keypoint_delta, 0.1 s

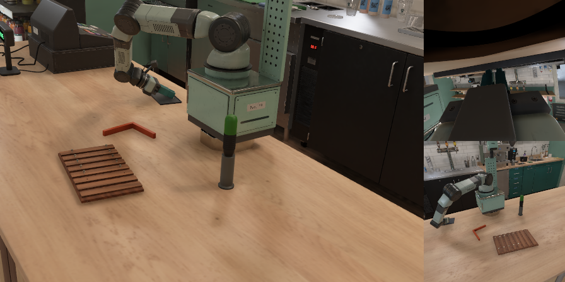R -133 715 2041, 85 47 23, -26 0 97, 10. Camera 736, 2 41 91, 100 -6 0

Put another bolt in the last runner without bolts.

R501501499497499510502499491
